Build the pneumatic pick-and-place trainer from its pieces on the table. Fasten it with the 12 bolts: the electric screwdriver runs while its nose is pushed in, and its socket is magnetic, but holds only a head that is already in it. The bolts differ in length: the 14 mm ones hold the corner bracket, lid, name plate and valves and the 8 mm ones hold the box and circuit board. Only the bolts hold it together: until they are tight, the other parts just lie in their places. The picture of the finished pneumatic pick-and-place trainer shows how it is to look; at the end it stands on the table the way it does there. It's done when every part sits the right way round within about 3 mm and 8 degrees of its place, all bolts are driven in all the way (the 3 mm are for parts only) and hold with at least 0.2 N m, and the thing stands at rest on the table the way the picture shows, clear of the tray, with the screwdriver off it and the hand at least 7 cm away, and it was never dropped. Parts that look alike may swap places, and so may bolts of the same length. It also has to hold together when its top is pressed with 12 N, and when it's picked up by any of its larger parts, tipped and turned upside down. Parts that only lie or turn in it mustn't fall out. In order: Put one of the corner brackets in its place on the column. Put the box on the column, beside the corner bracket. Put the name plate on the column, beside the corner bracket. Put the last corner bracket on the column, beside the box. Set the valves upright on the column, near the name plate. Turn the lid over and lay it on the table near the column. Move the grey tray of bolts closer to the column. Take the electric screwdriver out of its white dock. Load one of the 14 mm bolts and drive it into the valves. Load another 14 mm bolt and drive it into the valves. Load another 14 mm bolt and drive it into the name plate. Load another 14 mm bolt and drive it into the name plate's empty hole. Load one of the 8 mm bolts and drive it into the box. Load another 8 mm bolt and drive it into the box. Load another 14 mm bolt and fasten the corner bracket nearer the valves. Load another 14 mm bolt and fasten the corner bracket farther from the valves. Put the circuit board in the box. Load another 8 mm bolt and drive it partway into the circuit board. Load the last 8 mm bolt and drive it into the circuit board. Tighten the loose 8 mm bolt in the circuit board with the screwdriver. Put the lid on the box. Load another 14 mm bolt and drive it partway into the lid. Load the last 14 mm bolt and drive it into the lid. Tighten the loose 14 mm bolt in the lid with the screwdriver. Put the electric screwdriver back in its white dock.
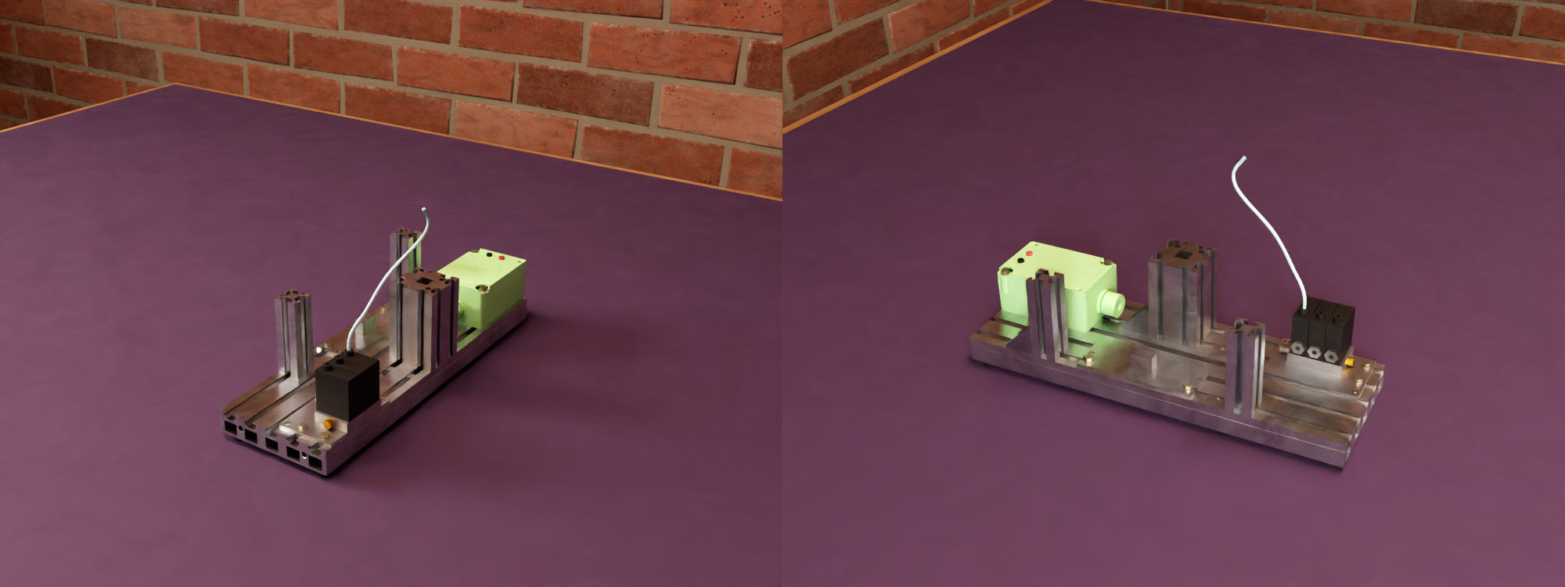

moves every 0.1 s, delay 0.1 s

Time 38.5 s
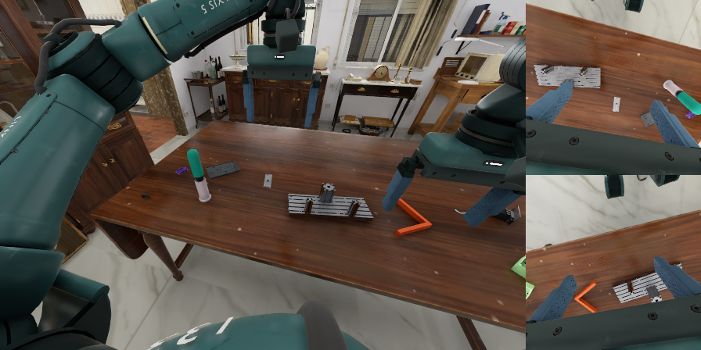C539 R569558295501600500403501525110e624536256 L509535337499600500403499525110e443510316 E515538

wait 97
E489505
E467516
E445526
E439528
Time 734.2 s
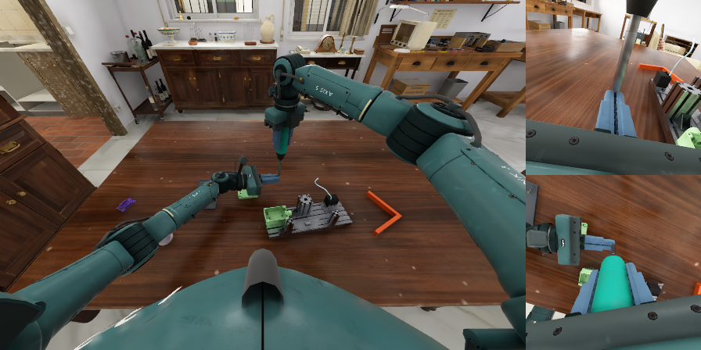C546 R516584364499600500578501562036e567538309 L516620364596515525526500403002e430593285 E500545

R500500500500490500500 L500499500500500499500
R500500500501489500500
R501500499501489500500
R501500500500489500500
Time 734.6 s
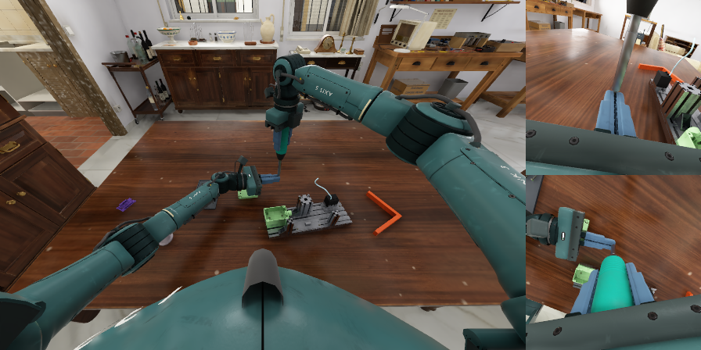C546 R516584364499600500570501571036e567538309 L515620364596515525526500403002e430593285 E500545

R500500500500488500500
R500500500500488500500
R500499500500489500500
R500499500500489500500
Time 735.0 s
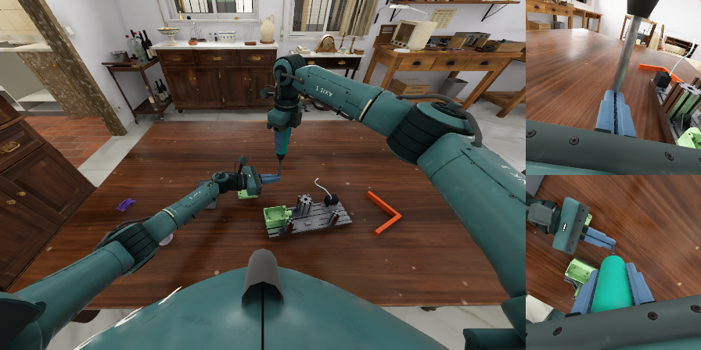C546 R516584364499600499555501583036e567538309 L516620364596515525526500403002e430593285 E500545

R500500500500488500500
R500500499500488500500
R500500499500489500500
R500499500500489500500
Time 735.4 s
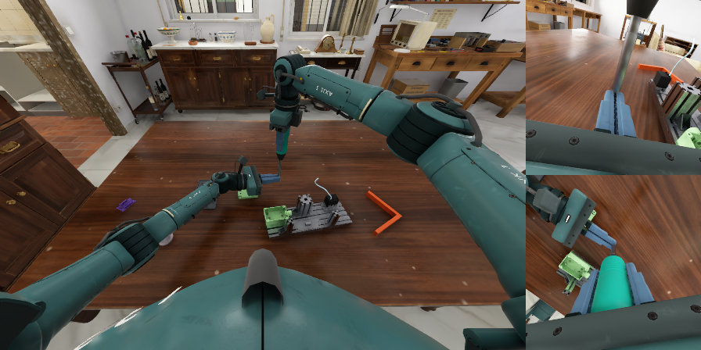C546 R516584364499600499540501591036e567538309 L516620364596515525525500403002e430593285 E500545

R500499500500489500500
R500499500500488500500 L500499500
R500500500500488500500
R500499499500489500500
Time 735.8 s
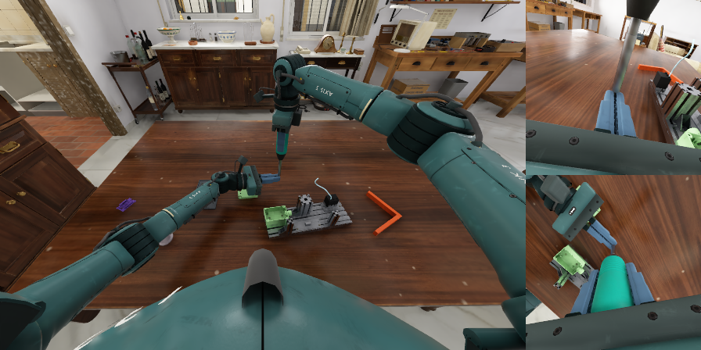C546 R516584364499600499527501596036e567538309 L516620364596514525526500403002e430593285 E500545

R499499499500489500500
R500499500500489500500
R500499500500488500500
R500499499500488500500
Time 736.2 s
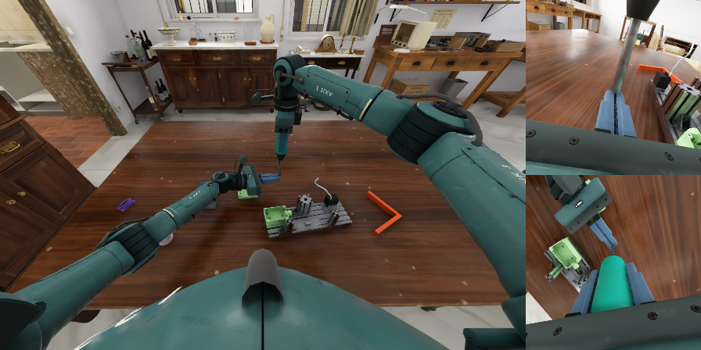C546 R516584364500600499509501600036e567537309 L516620364596514525526500403001e430593285 E500545

R500499499500489500500
R500498500499489500500
R500499500499489500500
R499499499500489500500
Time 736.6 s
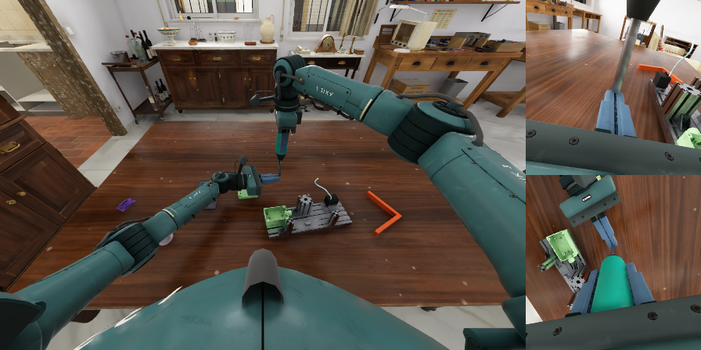C546 R516584364500600499494501600036e567537309 L516620364596514525525500403001e430593285 E500545

R500499499500490500500
R500499499499492500500
R500499500499496500500
R500499499499498500500
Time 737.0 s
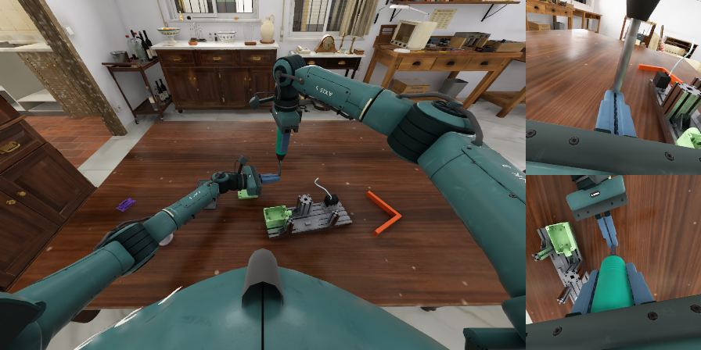C546 R516584364500600499479501598036e566537309 L516620364596514525525500403002e430593285 E500545

R500499499
hold
R500500499
hold
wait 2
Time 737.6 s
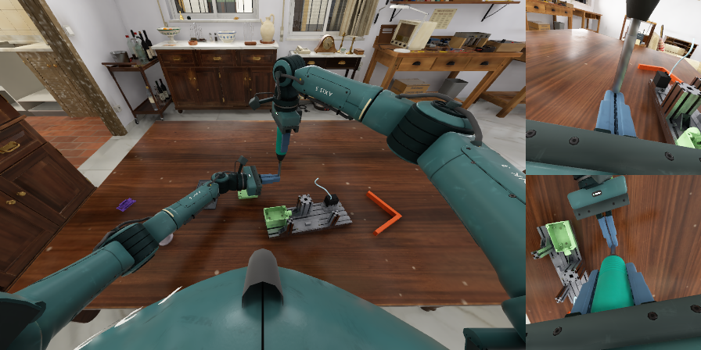C546 R516584364500600499478501598036e567537309 L516620364596515525525500403002e430593285 E500545

hold
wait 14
L500500500500500500514
L500500500500500500512
hold
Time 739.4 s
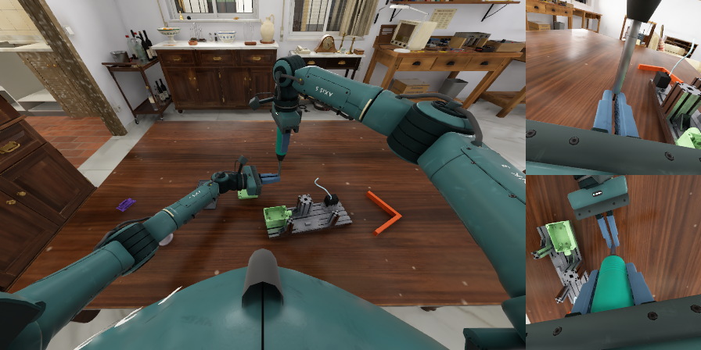C546 R516585364500600498478502597036e566537309 L516620364596515525525500403014e430593285 E500545

hold
R500498500501500500500
L497500499
L493499498
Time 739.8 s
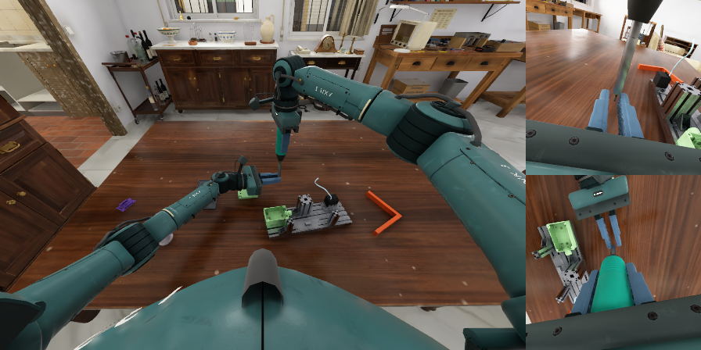C546 R516584363500600499478501597036e567538309 L516620364596515525525500403014e430593285 E500545

R500497500 L487498497499499500500
L481498496498497501500
R501496497500501500500 L475499496493493503500
R503495493500502500500 L472499496488488505500
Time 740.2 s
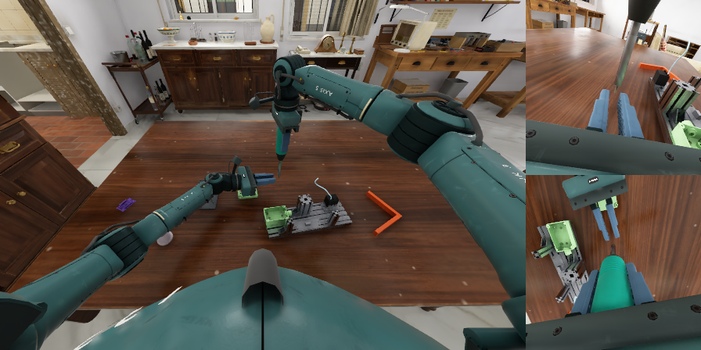C546 R516584363500600499478501598036e567537309 L509619362595516528529498404014e425593283 E500545

R505492486500504500500 L471501497484484506500
R508491480500505500500 L472503498481481507500
R508492480500505500500 L477503498483482506500
R507494484500504500500 L483501498487487504500
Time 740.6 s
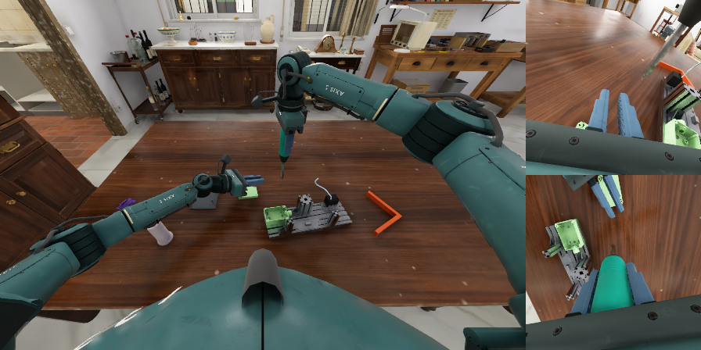C546 R519581356500600499485501599036e575537308 L497620361582535545554479419014e403581282 E500545

R505494486500504500500 L488501498490490503500
R504494487500504500500 L490502499491491503500
R505494487499503500500 L491502498491492502500
R505495488499503501500 L489502498491492502500
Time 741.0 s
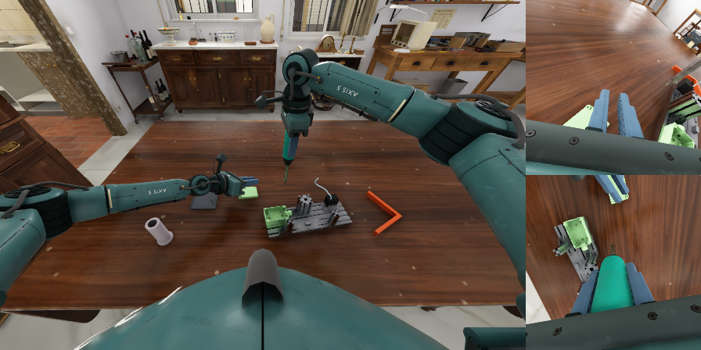C546 R520579352500600500489500599036e579537306 L493620361575543550564472429014e400566289 E500545

R505495487500504501500 L487503498490491503503
R507493482500505500500 L482503498487488505500
R509491476500506500500 L478505496483484507500
R511490473500507500500 L474504497482482508495
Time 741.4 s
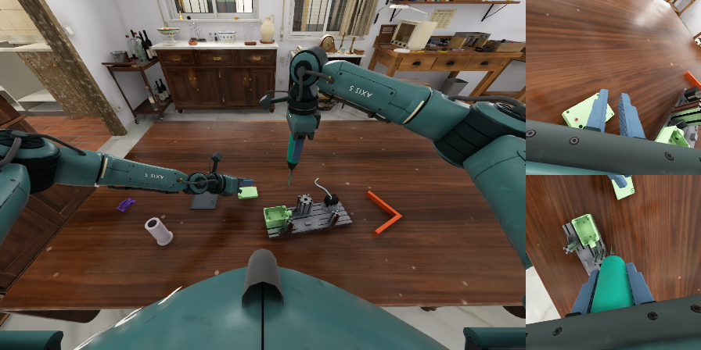C546 R524577343499600499497501600036e587536304 L485622359563557553577463449017e407537300 E500545

R510493477500506500500 L476504497484484507500e524458508
R506496484500504500500 L481503497487487506500e512477502
R504499489499503500500e508497496 L485503496488489505500e505487500
R504500490499503500500 L487503496489489504500e503490499
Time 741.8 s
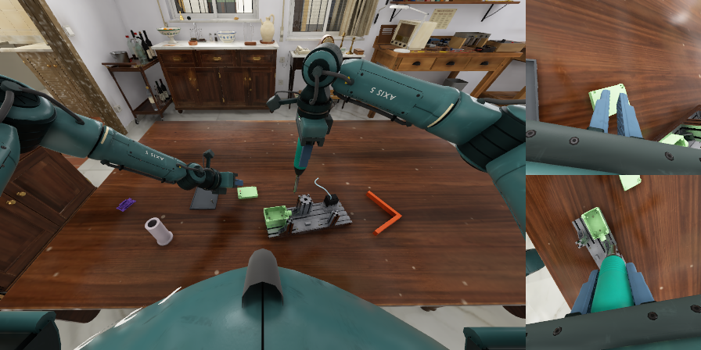C546 R527575336499600499504501600036e592536301 L476622358546572551589463473012e413525302 E500545

R505499489500503500500 L488501496489489504500e502491499
R504502491500503500500 L486502496489489504500e502492499
R502505494 L485501496488489504500e503492500
R501509496500501500500 L485503496488488504500e504493500
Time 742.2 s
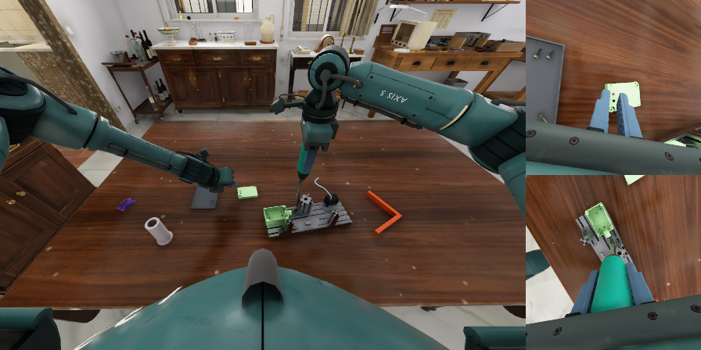C546 R528577332499600499508501600036e595536300 L470623357534582545594465494012e413521301 E500545

R501509496 L486502495488488504500e504493500
R502510496500501500500 L484502495487487505500e502496500
R501515497 L477501494483482507500e492506498
R500523499 L470503490477476508500e482520496
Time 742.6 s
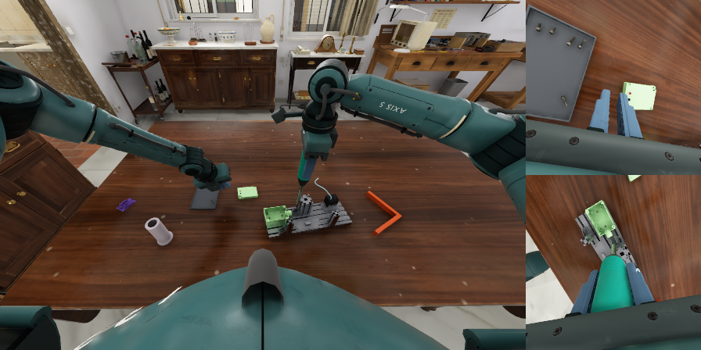C546 R529582331499600500509501600036e596539299 L463624355519592534594474520012e413521301 E500545

R500524500 L468504487474475508500e482528497
R500518500 L471506488476478508500e488530499
R500511499 L479509491483484506500e495527501
R500506499 L486512494489489504500e498523501
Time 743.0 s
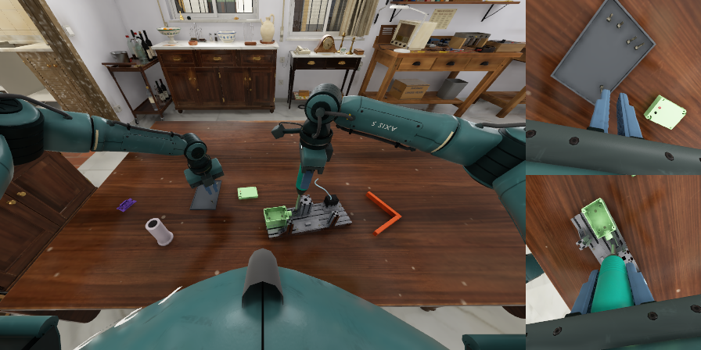C546 R529592331499600499509501600036e597544298 L452628350502600505585495553012e408534300 E500545

R500503499e500505500 L492511497495494502500
R500500500 L497508499
L500504500
L500500500500500501500
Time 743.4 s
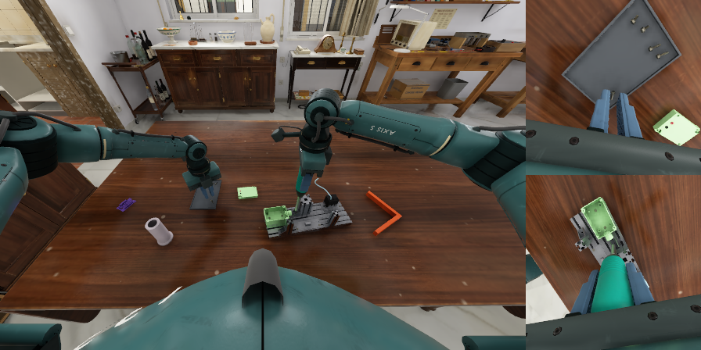C546 R529592331499600499509501600036e597544298 L450630349500600501582499558012e407538300 E500545

hold
L500501500
hold
L500500500
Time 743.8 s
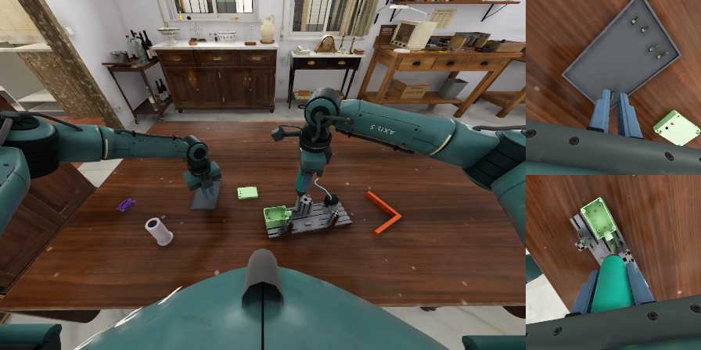C546 R529592331499600499509501600036e597544298 L450630350500600501582500558012e408538301 E500545

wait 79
R500499500
R500500500
R499502501
R499504501
R500504501
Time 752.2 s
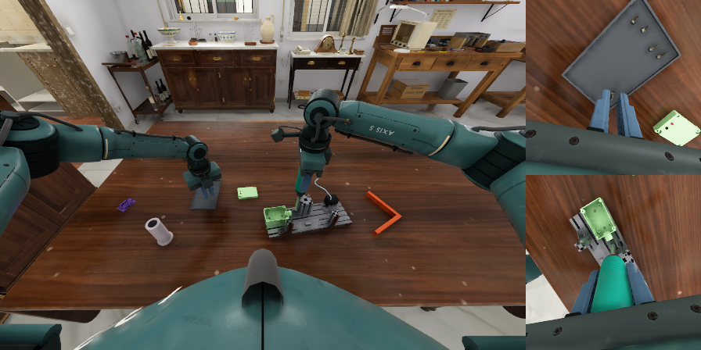C546 R529593331499600499509501600036e597544299 L450630350500600501582500558012e408538301 E500545

R500503500
R500501500
R500501500
hold
